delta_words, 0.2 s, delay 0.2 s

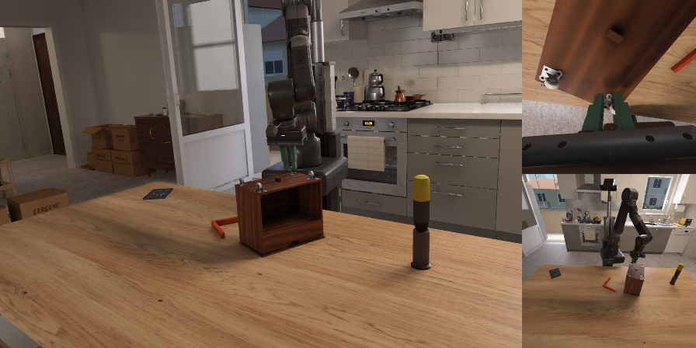R 69 287 1308, 8 98 19, -92 0 40, 14. Base. Camera 503, -2 23 97, 100 7 0

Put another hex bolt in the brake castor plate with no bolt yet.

R right 3 up 8 away 7 B500500500
